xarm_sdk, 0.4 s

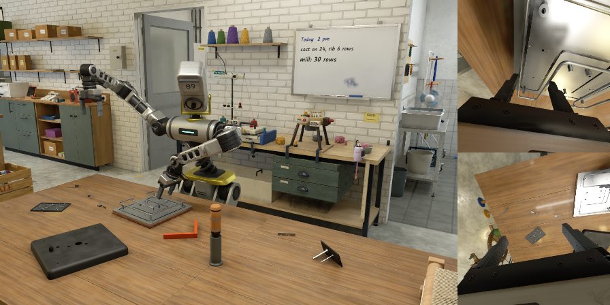R 351 -412 425, 0 0 -100, 1 100 0, 110. L 301 -6 61, -5 -47 -88, 99 -12 0, 62. Base. Camera 1572 1087 666, -84 -49 -24, -50 86 0
right.set_servo_cartesian([350.6, -411.5, 424.9, 179.8, 0.1, 179.6])
right.set_gripper_position(850)
left.set_servo_cartesian([301.0, -5.9, 60.8, 179.8, 28.1, 83.2])
left.set_gripper_position(478)
base.move(0.0, 0.0, 0.0)

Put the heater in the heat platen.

right.set_servo_cartesian([350.6, -411.2, 424.8, 179.8, 0.1, 179.6])
left.set_servo_cartesian([303.3, -5.8, 38.0, 180.4, 27.7, 83.5])
left.set_gripper_position(400)
